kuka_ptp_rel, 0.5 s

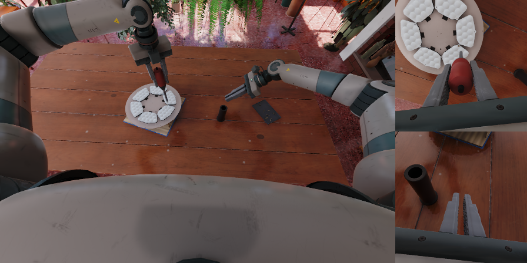R joints 67 42 -93 79 -55 51 -76, 632 -142 76, -6 71 -70, 100 3 -6, 10. L joints 85 40 -84 112 -93 94 -79, 564 179 252, 1 0 -100, 49 -87 0, 37. Torso joints 761. Base. Camera 119 2 704, 43 2 -90, 5 -100 0

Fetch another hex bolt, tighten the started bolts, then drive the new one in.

R: PTP_REL {A1 10.85, A2 7.08, A3 -13.09, A4 9.56, A5 -18.55, A6 2.17, A7 17.48}
R: GRIP(9.9)
L: PTP_REL {A1 -2.31, A2 4.83, A3 -0.61, A4 5.23, A5 -2.01, A6 -1.41, A7 0.36}
L: GRIP(0.2)
SET_torso({t1 -2.2})
